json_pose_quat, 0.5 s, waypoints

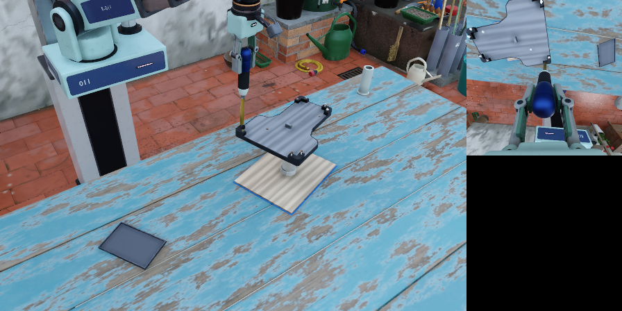R 589 229 392, -3 -1 -100, 18 -98 0, 34. Base. Camera 1347 -303 878, -64 42 -65, 55 83 0
{"arm": {"position": [0.589, 0.229, 0.392], "rotation": [0.001, 0.996, 0.089, -0.016], "gripper": 0.034}, "base": [0.000, 0.000, 0.000]}

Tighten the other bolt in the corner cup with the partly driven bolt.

{"arm": {"position": [0.590, 0.230, 0.389], "rotation": [-0.001, 0.996, 0.089, -0.014], "gripper": 0.000}}
